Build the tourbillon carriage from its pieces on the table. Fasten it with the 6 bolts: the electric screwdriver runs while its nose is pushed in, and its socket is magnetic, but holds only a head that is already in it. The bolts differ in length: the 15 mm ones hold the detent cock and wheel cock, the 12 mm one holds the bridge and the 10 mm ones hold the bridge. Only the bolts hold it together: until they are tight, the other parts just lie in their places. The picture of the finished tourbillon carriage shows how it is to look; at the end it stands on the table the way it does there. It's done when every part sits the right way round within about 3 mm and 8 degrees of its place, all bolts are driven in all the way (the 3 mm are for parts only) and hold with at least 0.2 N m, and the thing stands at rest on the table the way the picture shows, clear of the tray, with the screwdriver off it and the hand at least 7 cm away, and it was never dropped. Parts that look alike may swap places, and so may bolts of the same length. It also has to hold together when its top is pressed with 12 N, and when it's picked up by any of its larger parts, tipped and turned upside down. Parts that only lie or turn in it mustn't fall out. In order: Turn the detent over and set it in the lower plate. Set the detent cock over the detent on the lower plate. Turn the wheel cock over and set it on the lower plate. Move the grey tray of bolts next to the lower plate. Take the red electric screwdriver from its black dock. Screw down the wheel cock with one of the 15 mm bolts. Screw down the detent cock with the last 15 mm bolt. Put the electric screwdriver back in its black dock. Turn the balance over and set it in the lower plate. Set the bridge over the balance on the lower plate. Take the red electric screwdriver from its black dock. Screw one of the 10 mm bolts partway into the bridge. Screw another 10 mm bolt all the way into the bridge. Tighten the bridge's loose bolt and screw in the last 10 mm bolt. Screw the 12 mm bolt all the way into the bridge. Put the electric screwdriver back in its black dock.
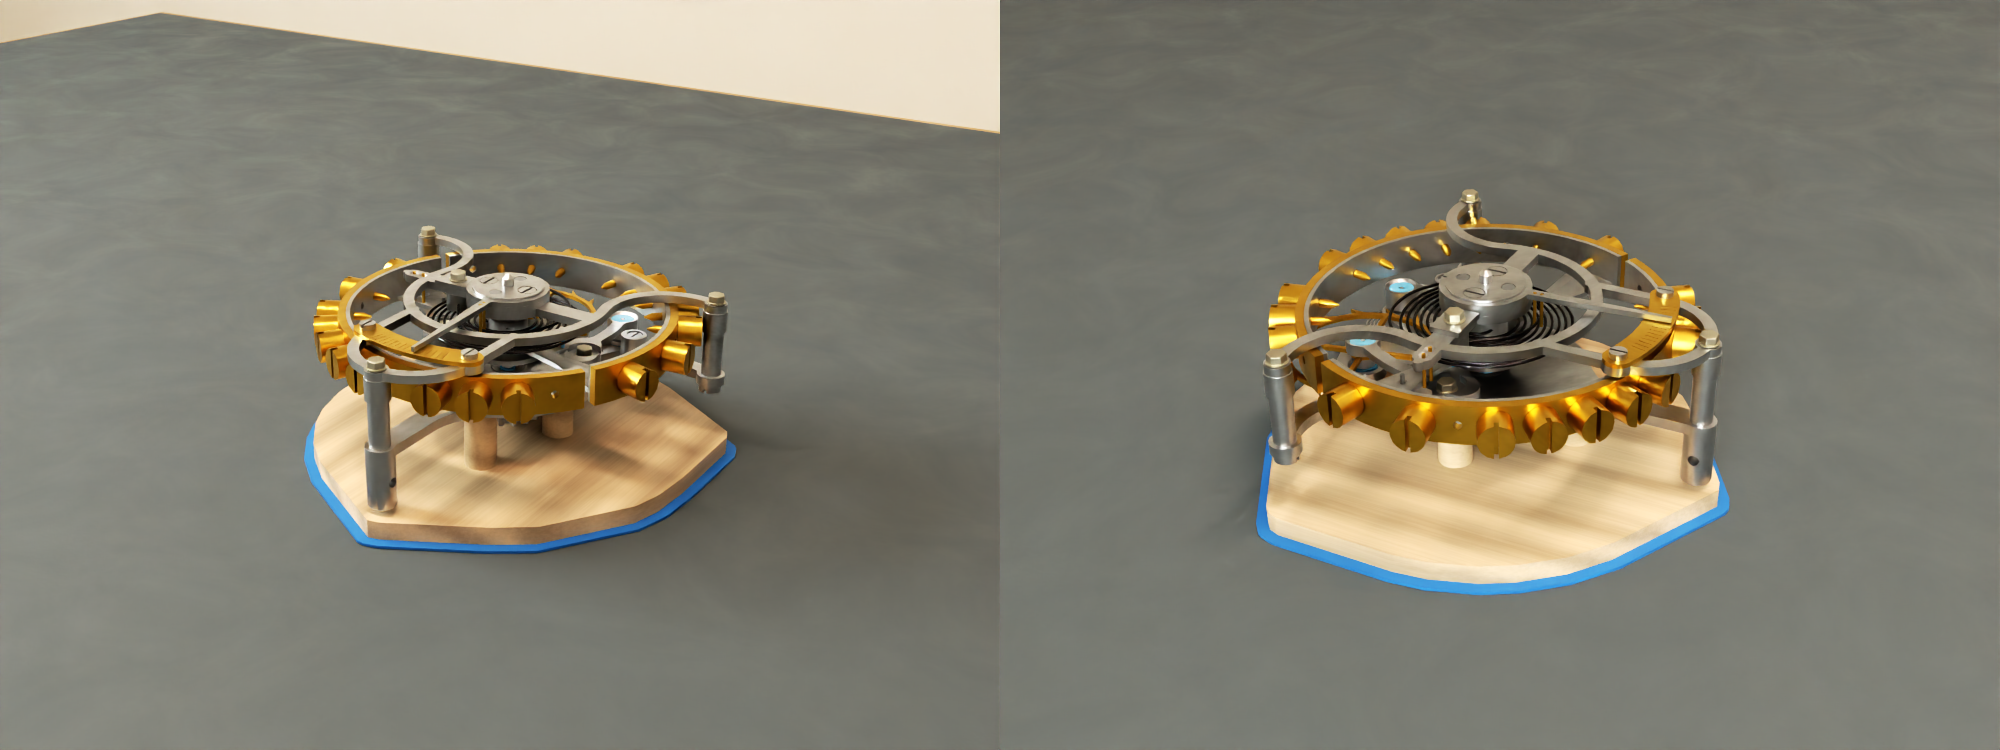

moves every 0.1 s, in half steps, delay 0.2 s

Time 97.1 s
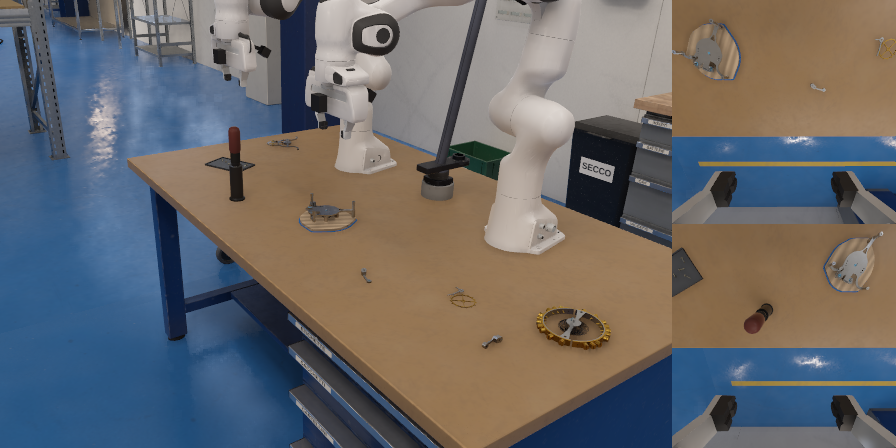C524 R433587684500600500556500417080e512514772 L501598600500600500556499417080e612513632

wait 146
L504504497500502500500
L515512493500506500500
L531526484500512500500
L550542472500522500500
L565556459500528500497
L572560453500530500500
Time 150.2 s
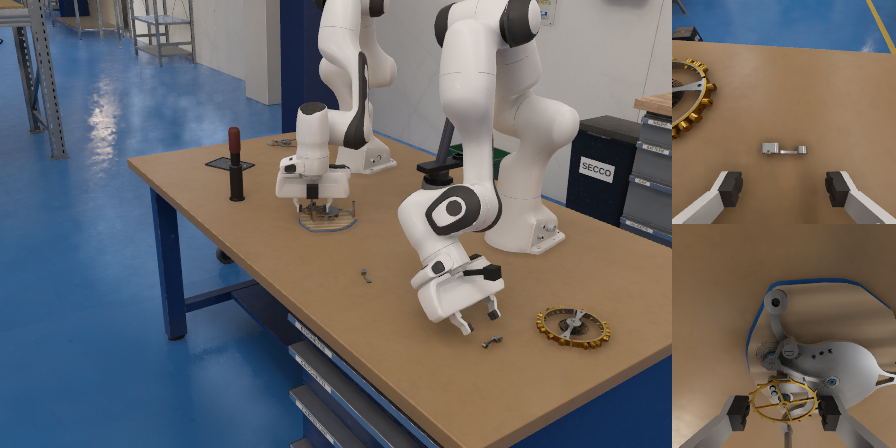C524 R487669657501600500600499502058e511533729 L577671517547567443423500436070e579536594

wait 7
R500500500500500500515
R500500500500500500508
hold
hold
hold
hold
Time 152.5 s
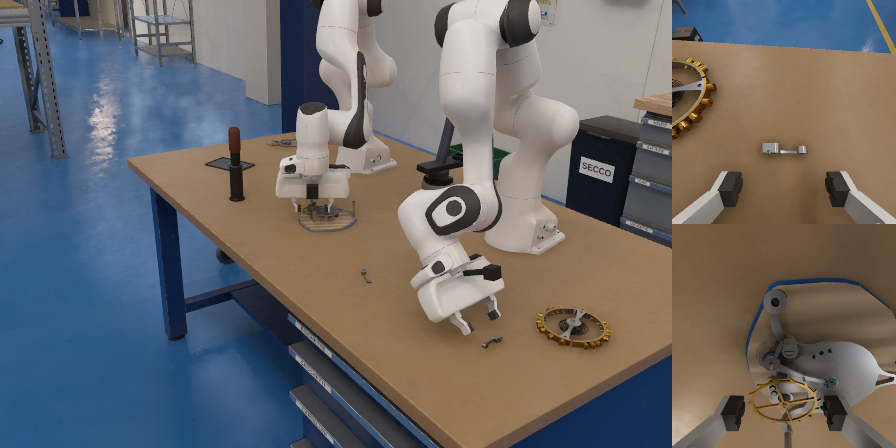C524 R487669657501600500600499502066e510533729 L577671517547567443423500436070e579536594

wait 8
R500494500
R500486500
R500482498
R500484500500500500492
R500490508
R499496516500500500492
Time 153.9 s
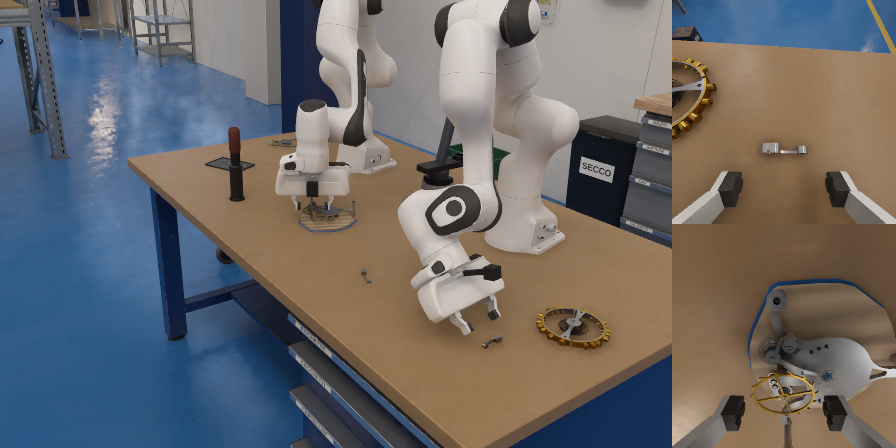C524 R487667656501600500600499502066e510531731 L577671517547567443423500436070e579536594

R498500523500500500492
R498500523500500500492
R498500521500500502492
R500502518500500502492
R500502512500500500492
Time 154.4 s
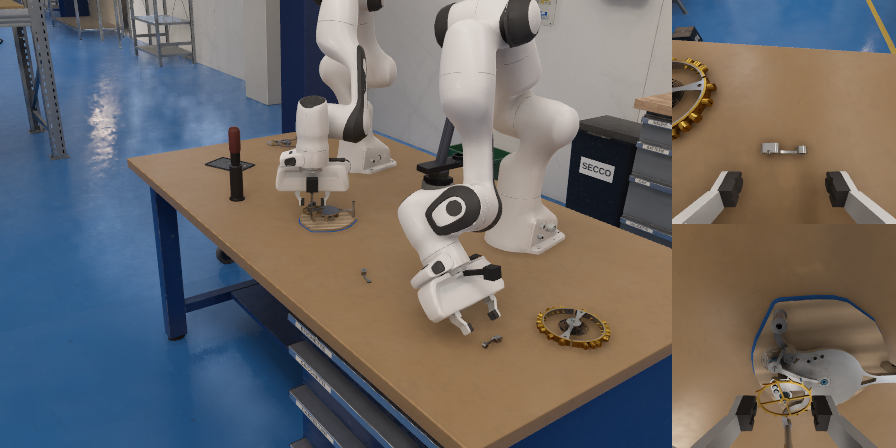C524 R487666661501600500600499502042e510529734 L577671517547567443423500436070e579536594

R499504504500500500492
R498506500500500500492
R500508500500500500492
R500506500500502500492
R500506500500500500492
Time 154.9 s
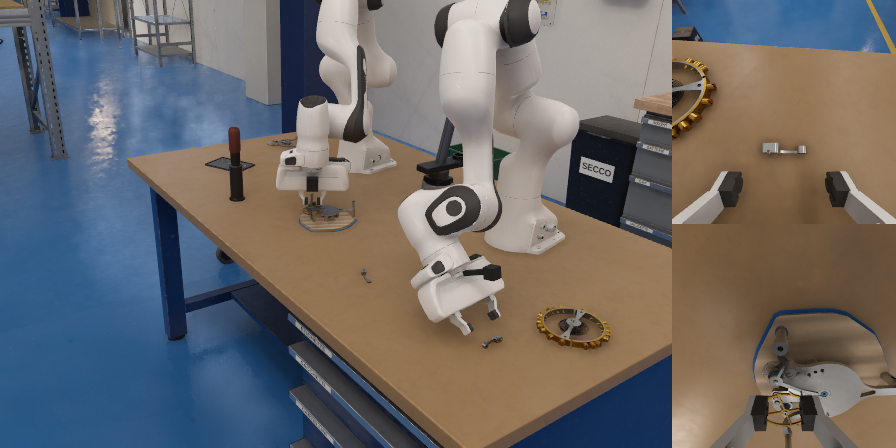C524 R487667663500600500600500502022e510529734 L577671517547567443423500436070e579536594

R500504500500500500492
R500504500500500500494
R502504500500500500497
R500506500500500500497
R502508502
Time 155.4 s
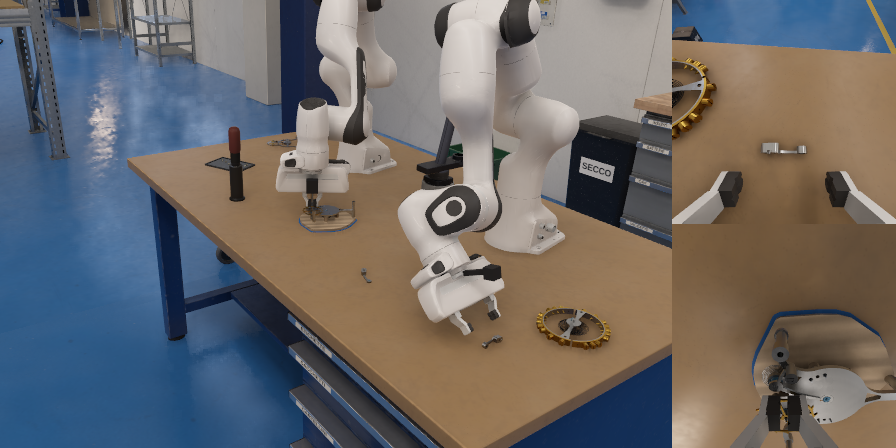C524 R487668663500600500600500502004e510530733 L577671517547567443423500436070e579536594

R502512502
R503516504
R503518504
R503518504
R503518504
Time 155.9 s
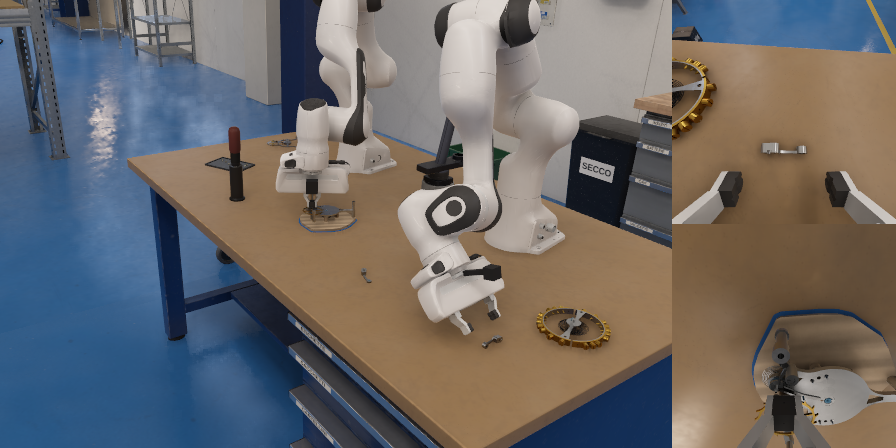C524 R487668663500600499600500502000e510530733 L577670517547567443423500436070e579536594

hold
hold
R503518504
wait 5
R503514504
R502508502
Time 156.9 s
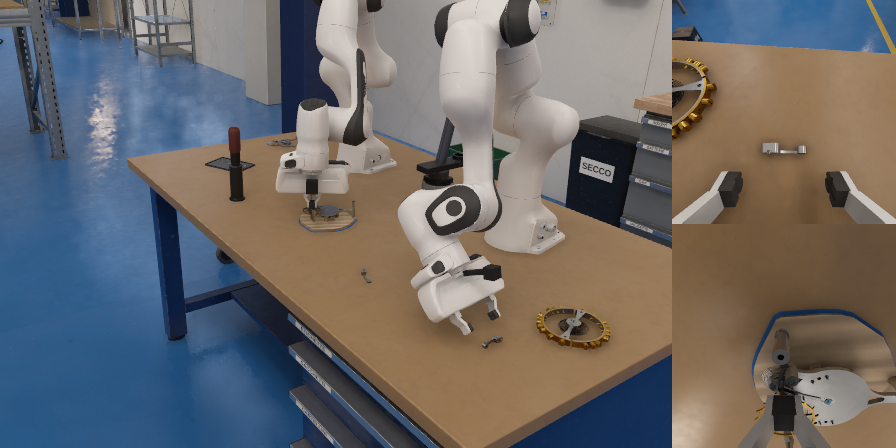C524 R487669663500600499600500502000e510530733 L577671517547567443423500436070e579536594

R502502502
R502494502
R502488500
R500484498
R500488500
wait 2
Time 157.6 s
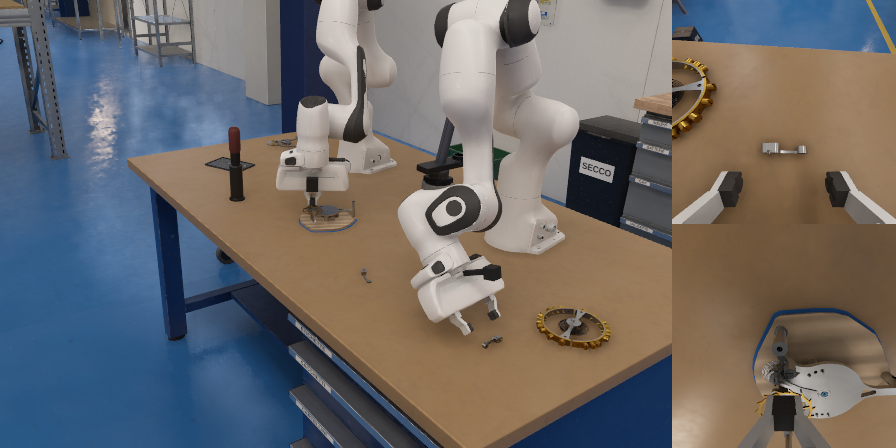C524 R487666663500600500600500502000e510529735 L577671517547567443423500436070e579536594

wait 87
L502502498
L510510490498502500500
L517518482
L518520480500502498500
L515518483
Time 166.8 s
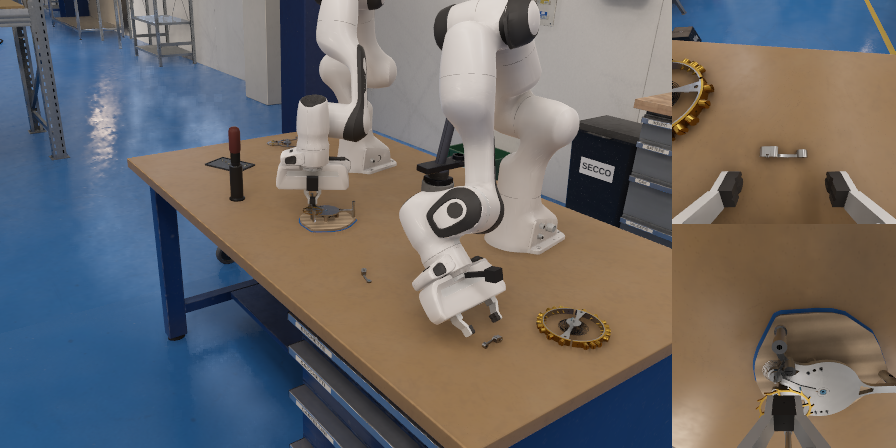C524 R487666663500600500600500502000e510529735 L579672515547567442422500437070e578537593

L511512486500502500500
L508510490
L503506493
L502506498
L502504498
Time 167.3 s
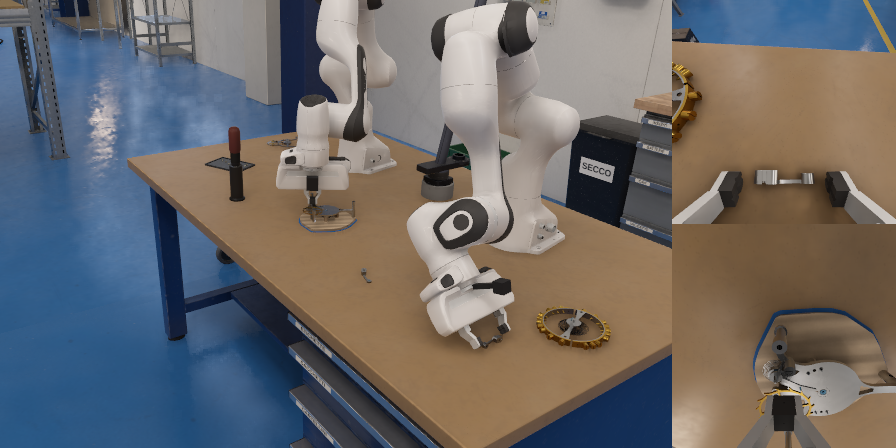C524 R487666663500600500600500502000e510529735 L581676512547567442422500438070e577541590

hold
L502500498
L502502498
hold
L502502500
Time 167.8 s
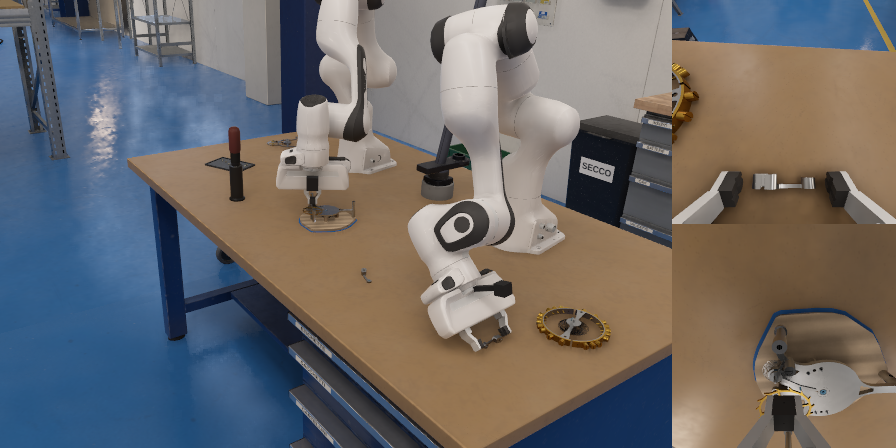C524 R487666663500600500600500502000e510529735 L582676511546567442422500438070e577541589

hold
L502504498
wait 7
L502502498
L502500498
hold
L502500500500500500492
hold
hold
hold
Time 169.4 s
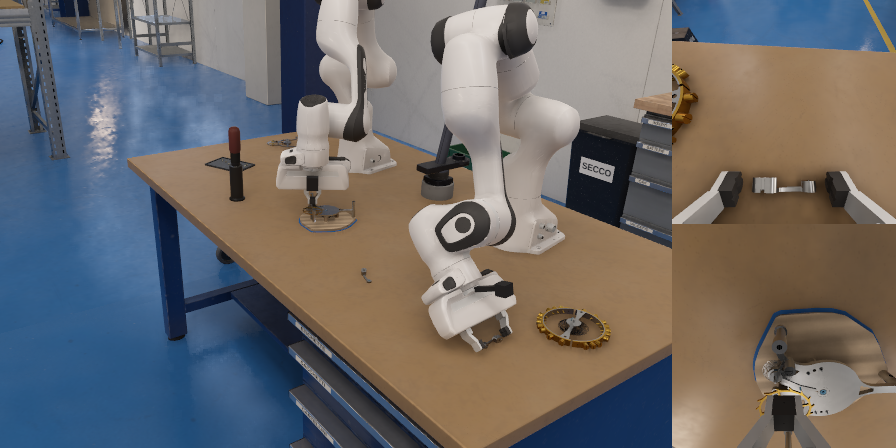C524 R487666663500600500600500502000e510529735 L582676511546567442422500438069e577541589

L500500500500500500492
hold
L500500500500500500492
hold
hold
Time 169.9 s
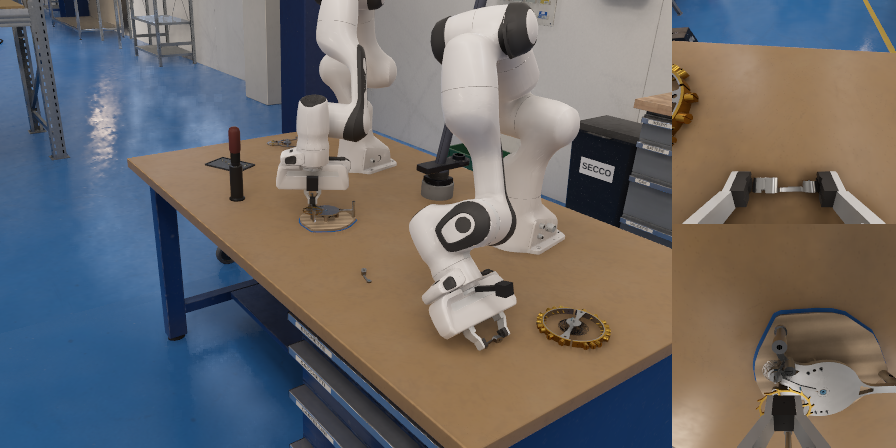C524 R487666663500600500600500502000e510529735 L582676511546567442422500438052e577541589

hold
L500500500500500500492
hold
hold
Le507498496
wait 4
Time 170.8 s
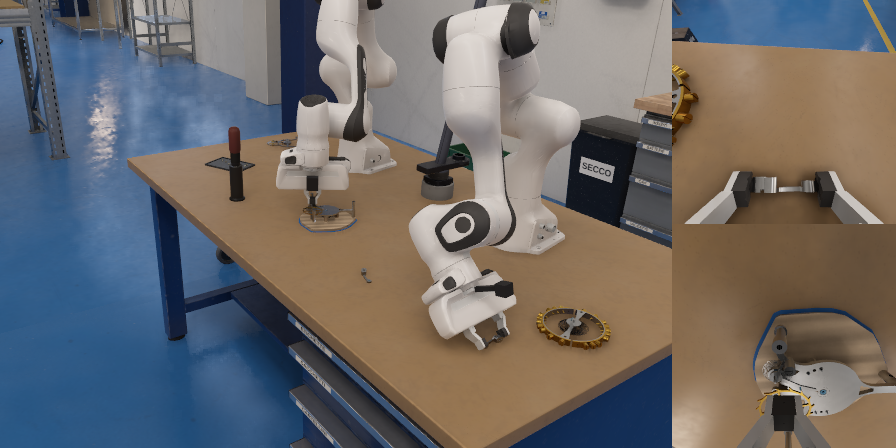C524 R487666663500600500600500502000e510529735 L582676511546567442422500438052e578541588

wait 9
L500498500
L500494500502498502500
L498490502507498505500
L497490505517500513500
L494492509524500520500
L494496509529498523500
L492500512529500523500
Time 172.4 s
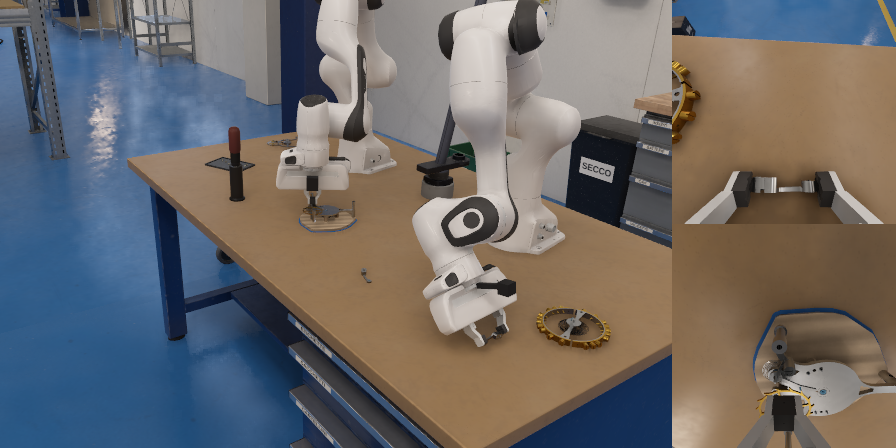C524 R487666663500600500600500502000e510529735 L581674512541576449422500437052e583538588

L496500509527500523500
L494500509527500525500
L493500507527500525500
L494500509527500525500
L494500509527500523500
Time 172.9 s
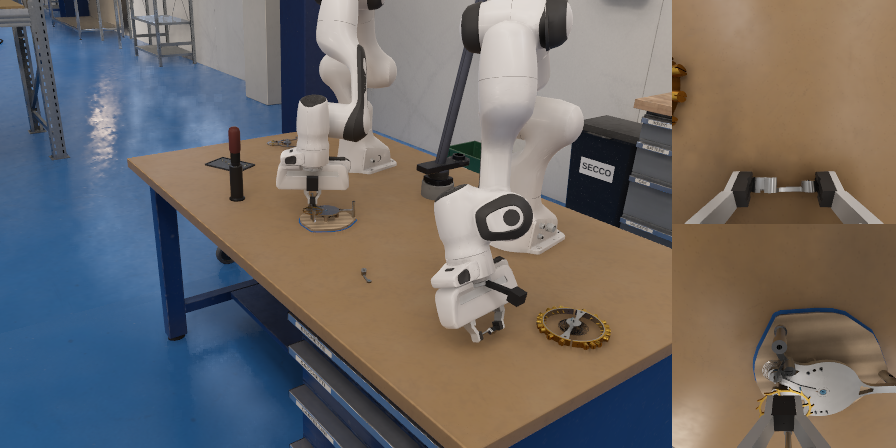C524 R487666663500600500600500502000e510529735 L579674515524593471422501437052e594535584

L496502509529500523500
L494502509529500523500
L494500509527500525500
L492500512527500525500
L494502511529498525500
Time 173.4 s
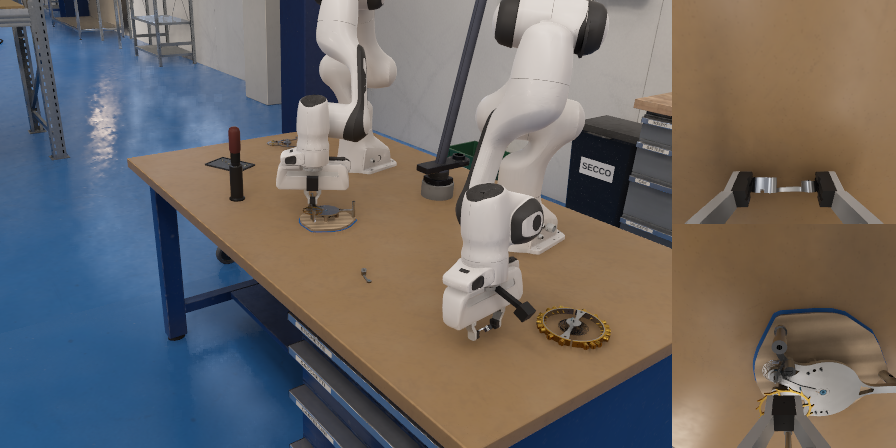C524 R487666663500600500600500502000e510529735 L577675517505600495422500438052e611534579

L492502512529498523500
L494502511529500523500
L492504512529500523500
L494506509527498521500
L495504507517498513500
